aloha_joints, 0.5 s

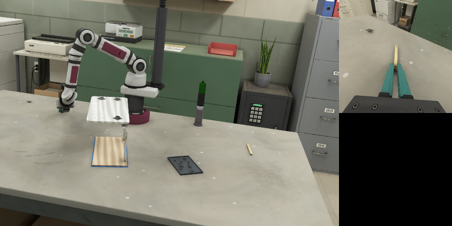R joints 48 57 114 -96 66 -28, 64 -368 16, -67 -48 -57, -58 81 0, 9. Camera 1778 473 669, -94 -15 -32, -19 98 9
[0.843, 0.999, 1.998, -1.674, 1.152, -0.490, 0.11]

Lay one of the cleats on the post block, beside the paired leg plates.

[0.837, 0.916, 2.034, -1.660, 1.165, -0.486, 0.09]
